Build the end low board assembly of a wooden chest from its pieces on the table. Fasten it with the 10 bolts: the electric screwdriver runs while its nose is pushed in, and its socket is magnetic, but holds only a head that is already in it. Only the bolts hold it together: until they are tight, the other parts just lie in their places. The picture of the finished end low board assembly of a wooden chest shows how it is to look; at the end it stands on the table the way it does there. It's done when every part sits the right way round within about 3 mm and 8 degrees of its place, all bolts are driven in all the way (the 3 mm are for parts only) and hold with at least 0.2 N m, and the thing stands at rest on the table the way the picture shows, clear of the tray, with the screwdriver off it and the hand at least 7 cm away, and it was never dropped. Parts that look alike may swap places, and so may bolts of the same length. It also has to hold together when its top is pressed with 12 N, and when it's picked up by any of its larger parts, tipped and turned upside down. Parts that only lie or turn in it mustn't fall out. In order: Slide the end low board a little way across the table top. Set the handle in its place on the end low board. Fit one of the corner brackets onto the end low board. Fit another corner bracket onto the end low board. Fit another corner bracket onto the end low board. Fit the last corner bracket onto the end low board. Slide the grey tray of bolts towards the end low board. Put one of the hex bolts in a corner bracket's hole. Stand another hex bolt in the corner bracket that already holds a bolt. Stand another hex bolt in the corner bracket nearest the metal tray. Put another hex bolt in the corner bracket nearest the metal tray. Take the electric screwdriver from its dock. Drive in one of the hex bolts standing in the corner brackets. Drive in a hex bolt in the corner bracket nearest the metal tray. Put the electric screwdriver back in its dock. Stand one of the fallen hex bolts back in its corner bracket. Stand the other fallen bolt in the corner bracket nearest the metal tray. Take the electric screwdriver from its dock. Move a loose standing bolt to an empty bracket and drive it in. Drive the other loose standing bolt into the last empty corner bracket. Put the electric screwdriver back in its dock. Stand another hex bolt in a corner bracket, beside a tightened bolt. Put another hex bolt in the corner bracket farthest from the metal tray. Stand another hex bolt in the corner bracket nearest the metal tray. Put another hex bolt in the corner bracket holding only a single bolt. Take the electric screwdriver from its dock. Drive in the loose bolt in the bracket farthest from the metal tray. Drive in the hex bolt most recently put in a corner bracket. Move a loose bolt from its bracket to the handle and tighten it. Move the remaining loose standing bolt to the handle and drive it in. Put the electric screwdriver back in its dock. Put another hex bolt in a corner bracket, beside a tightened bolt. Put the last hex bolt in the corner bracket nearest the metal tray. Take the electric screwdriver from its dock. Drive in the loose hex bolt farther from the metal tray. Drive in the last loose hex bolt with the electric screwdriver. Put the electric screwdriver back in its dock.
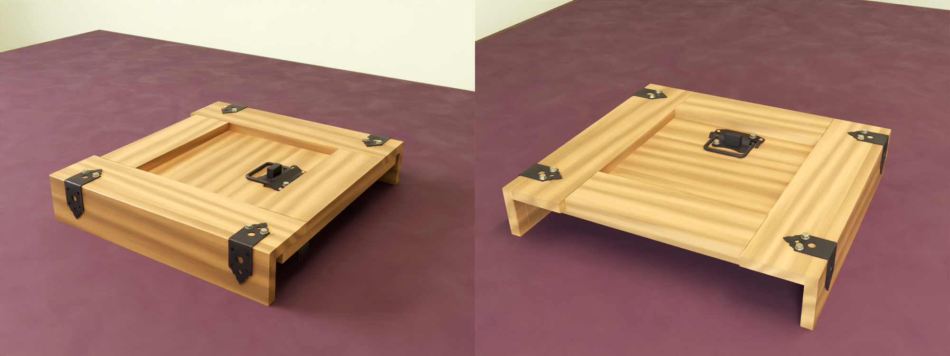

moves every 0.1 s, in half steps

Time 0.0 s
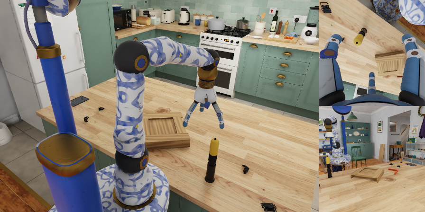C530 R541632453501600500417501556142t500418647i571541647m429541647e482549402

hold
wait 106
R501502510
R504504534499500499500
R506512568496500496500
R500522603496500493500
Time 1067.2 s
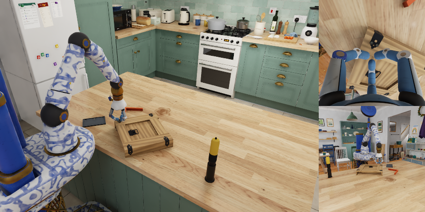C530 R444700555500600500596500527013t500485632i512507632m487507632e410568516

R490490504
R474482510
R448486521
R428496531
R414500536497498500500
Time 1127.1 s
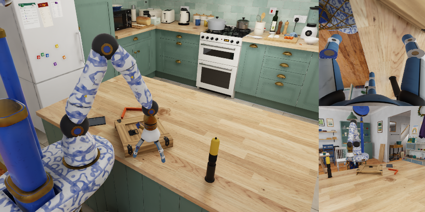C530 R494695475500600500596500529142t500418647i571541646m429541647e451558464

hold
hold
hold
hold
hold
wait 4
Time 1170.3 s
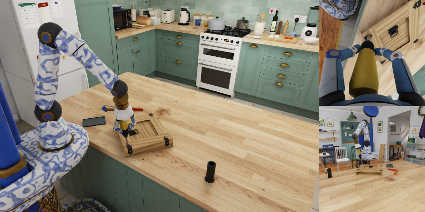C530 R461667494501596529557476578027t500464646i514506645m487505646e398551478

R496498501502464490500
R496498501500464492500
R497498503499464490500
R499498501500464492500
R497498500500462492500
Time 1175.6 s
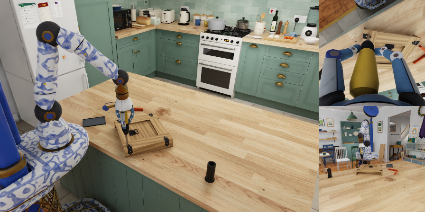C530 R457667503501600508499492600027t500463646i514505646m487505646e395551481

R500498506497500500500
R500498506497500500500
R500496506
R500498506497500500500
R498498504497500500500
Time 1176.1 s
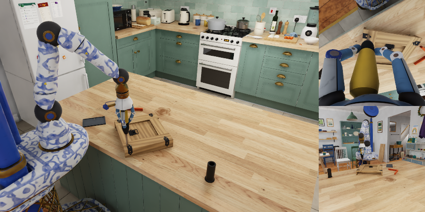C530 R457667504501600505499495600027t500463646i514505646m487505646e395551482

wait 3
Ri479476480
hold
hold
R500500503
R501502504
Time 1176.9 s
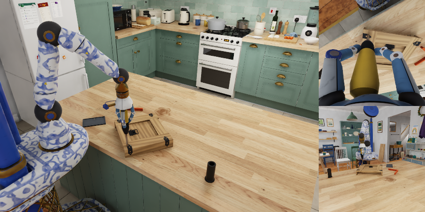C530 R457667505501600504499496600027t500463646i514505646m487505646e395551482

R500504503
R500506503
hold
R500502500
R500502500
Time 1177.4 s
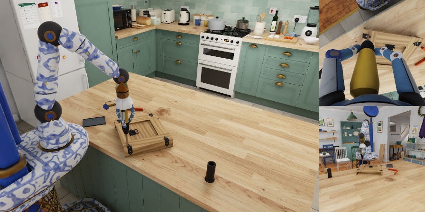C530 R457668505501600503499497600027t500463646i514505645m487505646e396551482

R500504503
R500504503m523477479
hold
hold
R499504499
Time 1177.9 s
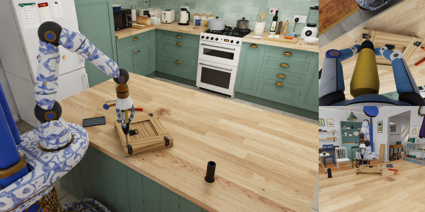C530 R457668505501600503499497600027t500463646i514505645m487505646e396551483

hold
hold
hold
R503504500
hold
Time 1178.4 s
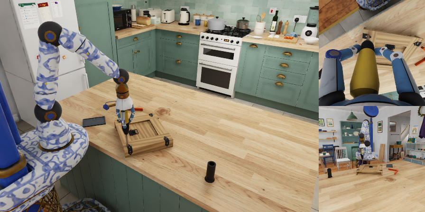C530 R457668505501600504499496600027t500463646i514505645m487505646e396551483

R501504501
hold
R499502501
R499504501
Ri479476479
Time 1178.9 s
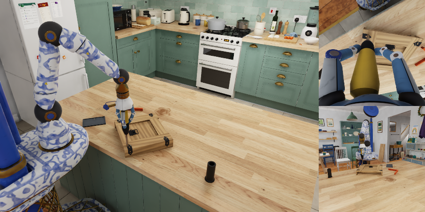C530 R457668505501600503499497600027t500463646i514505645m487505646e396551483

hold
hold
hold
R500504500m522477479
hold
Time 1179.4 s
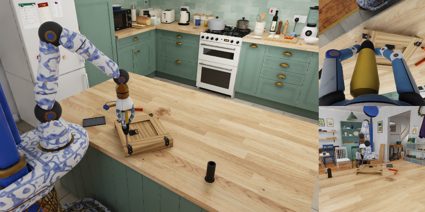C530 R457668505501600503499497600027t500463646i514505645m487505646e396551483

hold
hold
R499504501
hold
hold
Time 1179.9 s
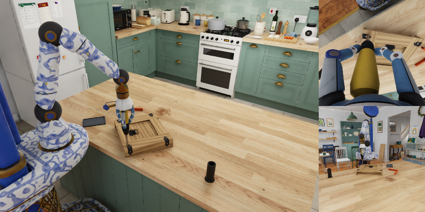C530 R457668505501600503499497600027t500463646i514505645m487505646e396551483

R500504500
hold
Rt500538481i472480479m515473481
R497504500i469482478m512472482
R499504501
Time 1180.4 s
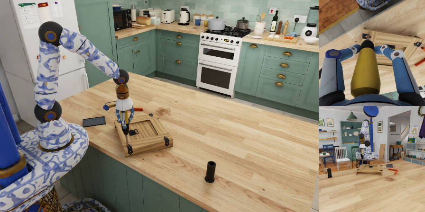C530 R457669505501600504499497600028t500463646i517504646m491507646e396551483

Rm516473481
hold
R500504500
hold
hold
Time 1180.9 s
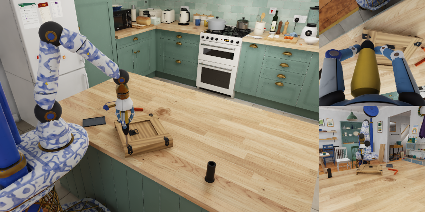C530 R457669505501600504499496600028t500463646i517504646m490507646e396551483

Rm517473480
Ri472480478
hold
Ri472480477
hold
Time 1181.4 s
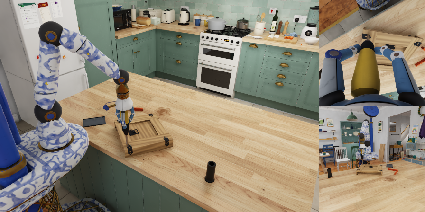C530 R457669505501600504499496600027t500464646i516504646m490507646e396551483

hold
hold
hold
Ri472480477
hold
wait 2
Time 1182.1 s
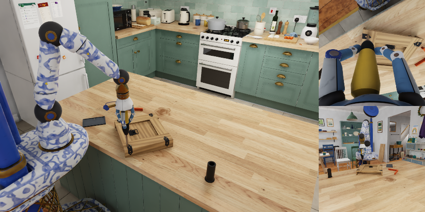C530 R457669505501600504499496600027t500464646i515505645m489507646e396551483

hold
hold
hold
Rm518473480
Ri472480477
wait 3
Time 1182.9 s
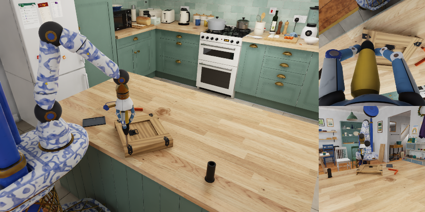C530 R457669505501600504499496600027t500464646i513506645m487505646e396551483

Ri475478477
hold
Rm522475479
hold
Ri476477478
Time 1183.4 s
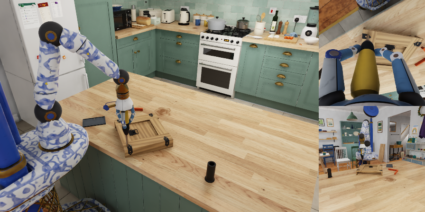C530 R457669505501600504499496600027t500464646i512506645m486505646e396551483

hold
hold
hold
Ri477477478
R500498500
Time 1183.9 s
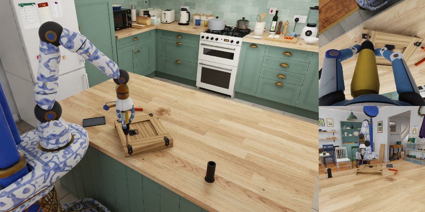C530 R457669505501600504499496600027t500464646i512506645m486505646e396551483

R500494500
R500492500
R500488500
R500482500
R500480500501500499500i477476478
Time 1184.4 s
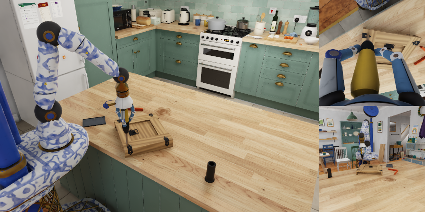C530 R457666505501600504499496600027t500464646i512506645m486505647e395551482

R500484500
R500486500
R497488508
R492490524500502500500
R486494549500506500500i478476478
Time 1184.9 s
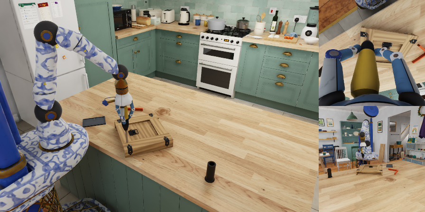C530 R456663509502600505501495600027t500464646i512506645m486505647e393550481

R478498573500510500500
R474498590500510500500m522476479
R471498598500510500500
R471498601500512500500
R470498602500512500500i478475478
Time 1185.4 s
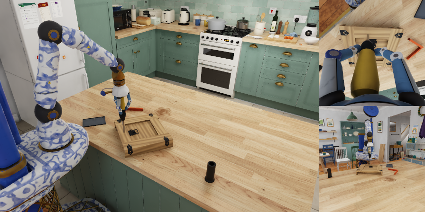C530 R449663534502600504511496599027t500464646i513506645m486505646e393551487

R470498602501512501500
R470498602501512501500e517512536
R471498601503510500500
R474496595501510499500
R478496578501508499500
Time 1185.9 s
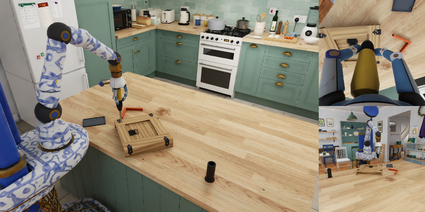C530 R442663560503600503521496598027t500464646i513506645m486505646e397555498

R484498556501506501500
R492498529501504501500
R498496510
hold
hold
R499498499
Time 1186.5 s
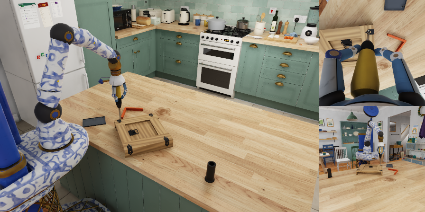C530 R441664566502600504523496597027t500464646i513506645m486505646e398556502

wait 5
Ri479475478
hold
hold
hold
hold
R497498500
R487500498
R482502498i479475479
R482502498
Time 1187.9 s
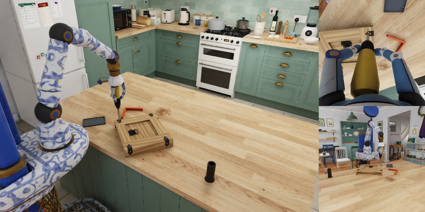C530 R438664566502600504523495597027t500464646i513506645m486505646e397556502

R487504498
R493506498
R497504500
Rm523476479
R500498500
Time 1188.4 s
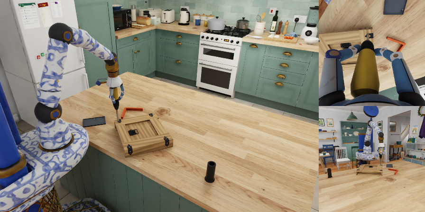C530 R436666566502600504523495597027t500464646i513506645m486505647e397556502

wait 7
R499496499
Rm523476478
hold
R501496499
hold
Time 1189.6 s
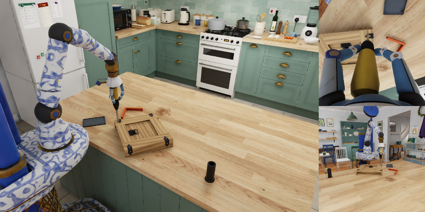C530 R437666565502600504523495597027t500464646i513506645m486505646e397556502

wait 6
R500498500
R500500500
R499500499
R499500499
R500500500
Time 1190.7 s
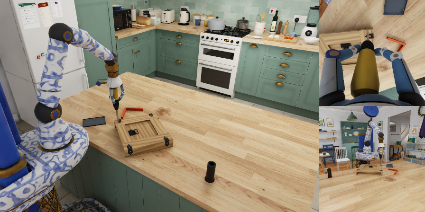C530 R436666565502600504523495597027t500464646i513506645m486505646e397556502

R500502500
R499496499
R499496499
hold
hold
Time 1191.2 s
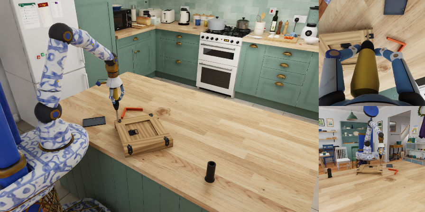C530 R436666565502600504523495597027t500464646i513506645m486505646e397556502

hold
hold
hold
R499496501500492500500i480475479
R497498503500476500500
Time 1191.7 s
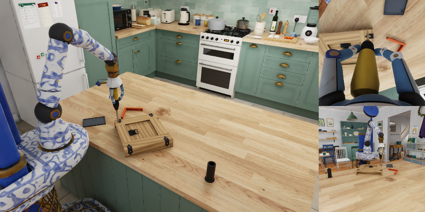C530 R436666565502600504521495598027t500464646i513506645m486505646e397556502

R496498501500466500500
R494498500500462500500
R493498498500460500500
R496500496500460500500
R496500496500462500500
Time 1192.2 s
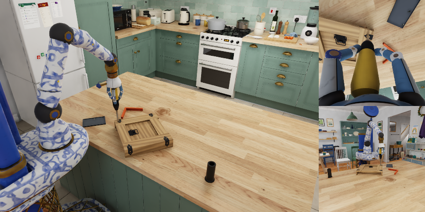C530 R434667565501600505486496599027t500464646i513506645m486505646e398556501

R497498497500462500500m524476477
R497498497499462501500
R500500497499462501500
R499500499500462500500
R499498499500462500500
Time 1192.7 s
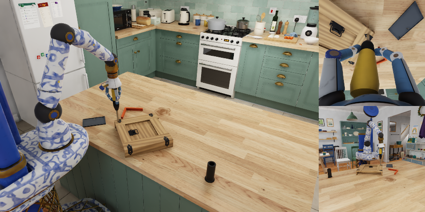C530 R432667564499600505452496588027t500464646i513506645m487505646e399556500

R497498500500462500500
R497498500500462500500
R497500500500462500500
R496498498500462500500
R494498497500462500500
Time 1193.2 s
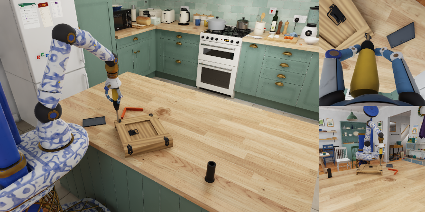C530 R430667563498600504425496566027t500464646i513506645m487505646e401556500

R496498496500462500500
R499498496500472500500
R500498497500486500500
hold
hold
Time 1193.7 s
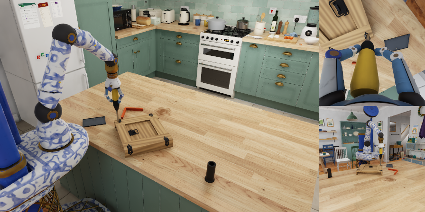C530 R429667561497600503413496549027t500464646i513506645m487505646e401556499

hold
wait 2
R500492500
R500488500
R500484500
R500484500
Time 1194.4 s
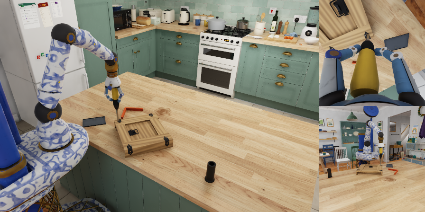C530 R429665561497600503413496549027t500464646i513506645m487505646e401556499

R501484501
R503486500500502500500
R503490500500510500500
R504494502499520499500
R506496503497530500500
